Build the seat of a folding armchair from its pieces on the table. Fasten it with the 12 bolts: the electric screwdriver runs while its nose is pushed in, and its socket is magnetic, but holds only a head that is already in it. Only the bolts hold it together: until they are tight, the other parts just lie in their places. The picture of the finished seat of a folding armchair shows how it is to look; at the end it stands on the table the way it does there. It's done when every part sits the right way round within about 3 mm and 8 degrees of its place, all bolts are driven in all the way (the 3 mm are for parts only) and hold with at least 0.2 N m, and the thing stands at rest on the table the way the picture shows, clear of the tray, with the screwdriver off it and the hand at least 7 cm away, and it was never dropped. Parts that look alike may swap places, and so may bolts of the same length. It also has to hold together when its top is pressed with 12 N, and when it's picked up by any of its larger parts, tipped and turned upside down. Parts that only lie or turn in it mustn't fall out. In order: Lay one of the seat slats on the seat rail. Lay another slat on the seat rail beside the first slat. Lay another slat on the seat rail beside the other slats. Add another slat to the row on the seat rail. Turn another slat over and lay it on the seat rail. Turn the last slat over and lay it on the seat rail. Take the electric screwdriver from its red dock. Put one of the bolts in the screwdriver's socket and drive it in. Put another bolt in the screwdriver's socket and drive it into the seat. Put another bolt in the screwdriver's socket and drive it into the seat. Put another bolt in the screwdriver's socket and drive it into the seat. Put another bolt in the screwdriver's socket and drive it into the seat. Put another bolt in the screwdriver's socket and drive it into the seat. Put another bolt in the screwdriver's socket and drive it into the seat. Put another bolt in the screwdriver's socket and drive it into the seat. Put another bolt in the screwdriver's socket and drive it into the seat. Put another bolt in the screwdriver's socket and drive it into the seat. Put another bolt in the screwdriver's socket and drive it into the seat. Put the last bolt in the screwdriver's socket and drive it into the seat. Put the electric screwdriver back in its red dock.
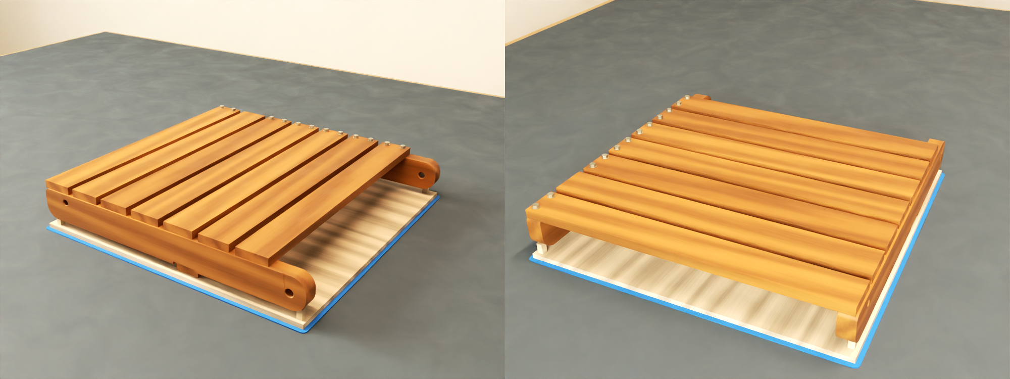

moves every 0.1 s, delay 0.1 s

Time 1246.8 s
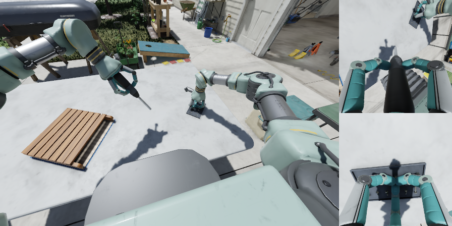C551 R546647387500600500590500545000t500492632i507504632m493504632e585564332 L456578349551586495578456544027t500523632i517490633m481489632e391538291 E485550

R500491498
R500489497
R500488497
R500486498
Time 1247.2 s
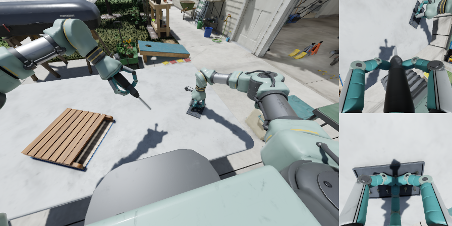C551 R546645386500600500589500545000t500492632i507504632m493504632e586562332 L456578349551586495578456544027t500523632i517490633m481489632e391538291 E485550

R500485499
R500487499
hold
hold
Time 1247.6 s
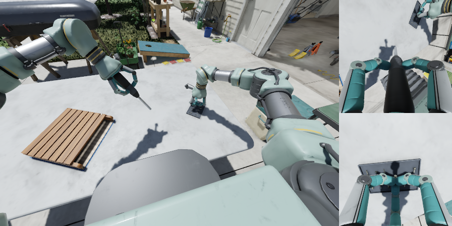C551 R547640386500600500589500545000t500492632i507504632m493504632e587560332 L456578349551586495578456544027t500523632i517490633m481489632e391538291 E485550

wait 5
Rt500503499
hold
Ri495498497
hold
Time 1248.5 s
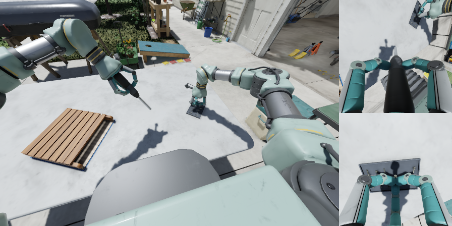C551 R547640386500600500590500545000t500492632i507504632m493504632e587559332 L456578349551586495578456544027t500523632i517490633m481489632e391538291 E485550

hold
hold
Rm504497497
hold
hold
hold
hold
hold
hold
hold
hold
hold
Lt500484489
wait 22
R500494499 L498495498
R500488498 L496492498
